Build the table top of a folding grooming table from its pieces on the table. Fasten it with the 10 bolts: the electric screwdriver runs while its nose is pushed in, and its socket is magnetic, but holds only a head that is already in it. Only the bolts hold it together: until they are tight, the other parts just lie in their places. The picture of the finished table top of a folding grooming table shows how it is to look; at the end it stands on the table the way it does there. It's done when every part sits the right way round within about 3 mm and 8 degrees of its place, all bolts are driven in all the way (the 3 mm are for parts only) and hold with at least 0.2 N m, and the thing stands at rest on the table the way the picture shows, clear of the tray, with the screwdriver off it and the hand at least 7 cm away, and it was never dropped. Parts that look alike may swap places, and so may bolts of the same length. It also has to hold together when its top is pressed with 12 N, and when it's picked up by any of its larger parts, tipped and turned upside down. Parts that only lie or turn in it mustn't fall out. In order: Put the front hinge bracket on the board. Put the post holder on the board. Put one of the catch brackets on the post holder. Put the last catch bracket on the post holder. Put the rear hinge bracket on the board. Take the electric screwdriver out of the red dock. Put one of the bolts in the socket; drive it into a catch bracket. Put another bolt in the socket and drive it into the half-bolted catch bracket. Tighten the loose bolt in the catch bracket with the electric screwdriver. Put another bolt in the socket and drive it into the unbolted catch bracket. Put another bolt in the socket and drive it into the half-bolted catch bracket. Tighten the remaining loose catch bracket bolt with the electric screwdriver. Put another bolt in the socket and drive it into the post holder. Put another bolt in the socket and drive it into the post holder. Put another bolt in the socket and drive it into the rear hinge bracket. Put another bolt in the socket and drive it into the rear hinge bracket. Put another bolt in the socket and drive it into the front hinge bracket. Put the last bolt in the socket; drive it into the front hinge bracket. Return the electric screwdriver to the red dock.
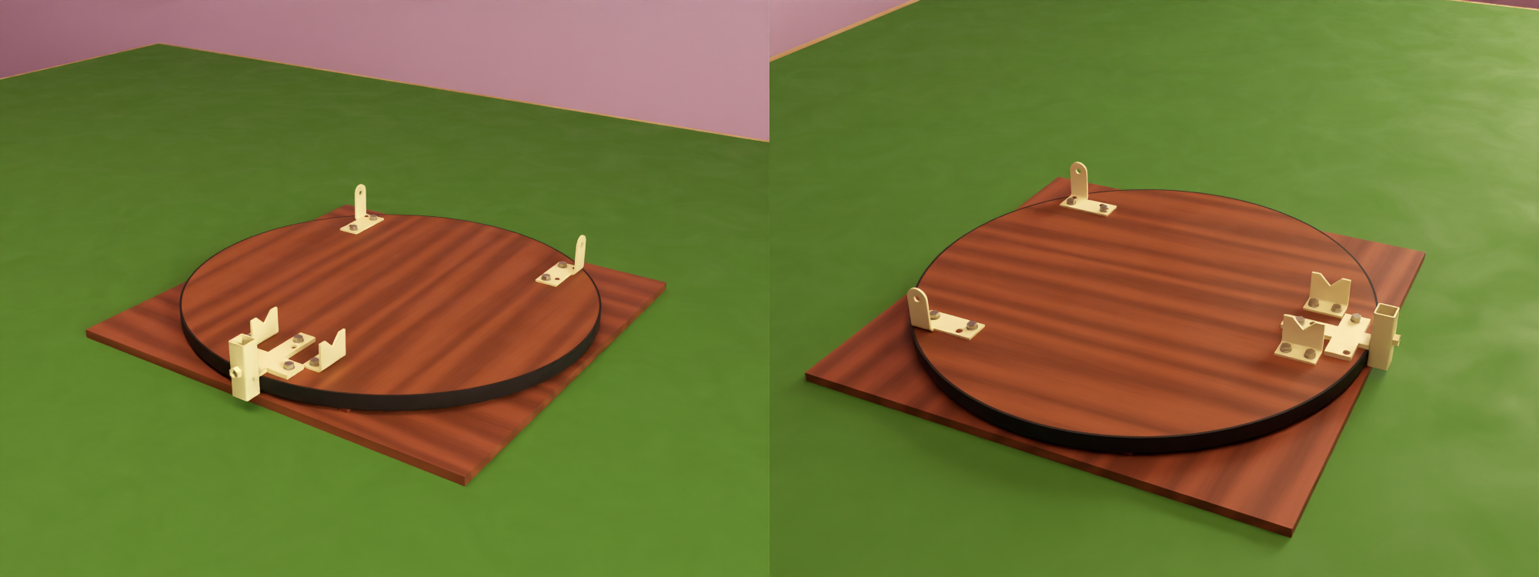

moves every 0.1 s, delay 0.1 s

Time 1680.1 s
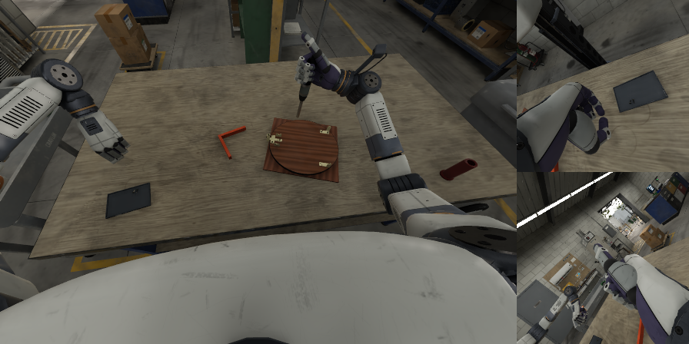C560 R527568370409491460462483591000t568594580i522535564m505532559r489529555l473535567e600606293 L391613331493599512448486584000t518462606i518443608m506457574r490460566l479461559e374564271

B500524500
B500509500
hold
hold
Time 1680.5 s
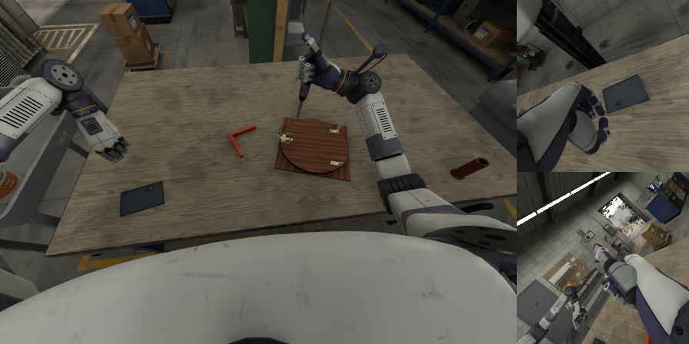C560 R527568370409491460462483591000t568594580i522535564m505532559r489529555l473535567e597606292 L391613331493599512447486584000t518462606i518443608m506457574r490460566l479461559e372564271

hold
hold
hold
hold
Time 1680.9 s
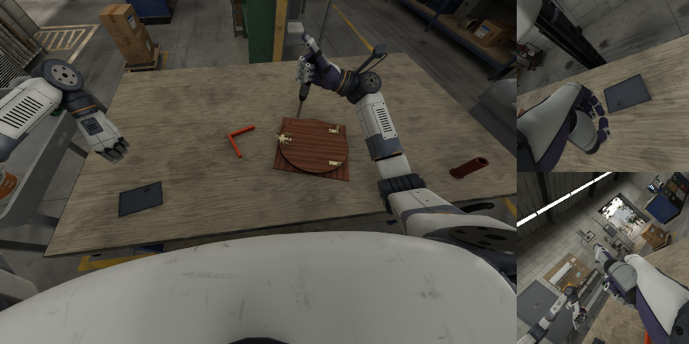C560 R527568370409490460462483591000t568594580i522535564m505532559r489529555l473535567e597606292 L391613331493599512448486584000t518462606i518443608m506457574r490460566l479461559e371564271

hold
hold
hold
hold
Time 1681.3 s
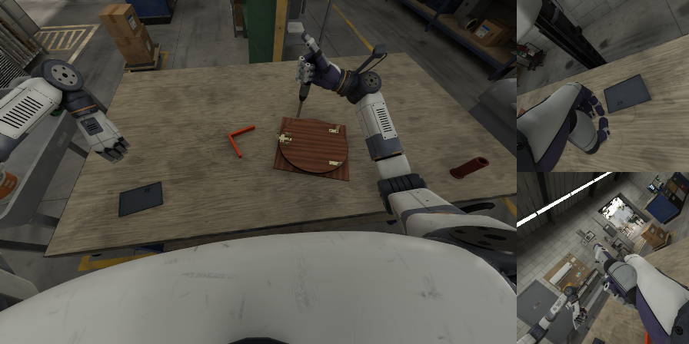C560 R527568370409490460462483591000t568594580i522535564m505532559r489529555l473535567e596606292 L391613331493599512448486584000t518462606i518443608m506457574r490460566l479461559e371564271

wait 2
Li500499501
Lt504494500i499492508m500500499
Lt509482498i500476515m500502496r500501498
Lt514468491i506458513m500503492r499500498l500500499
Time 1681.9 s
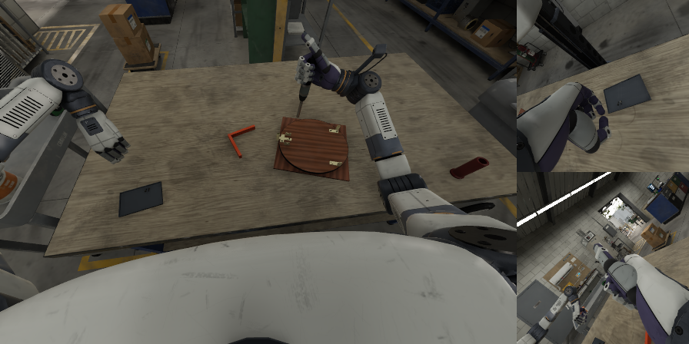C560 R527568370409490460462483591000t568594580i522535564m505532559r489529555l473535567e597606292 L391613331493599512448486584000t520459606i518438614m506457573r490460566l479461559e371564271

Lt511467487i510460505m499502493r500501496l500501497
Lt506479491i507479500m499501495r500501496
Lt502490495i505490498m500501497l500500498
Lt501496498i503494498l500500499
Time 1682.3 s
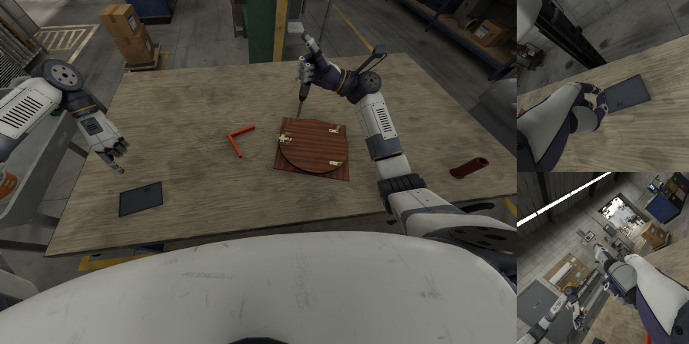C560 R527568370409490460462483591000t568594580i522535564m505532559r489529555l473535567e597606292 L391613331493599512448486584000t532425596i526396623m505459565r490461562l478462556e371564271

Lr500500498l500500499
Ll500501499
Lr500501499
Lr500501499
Ll500500499
L500502500
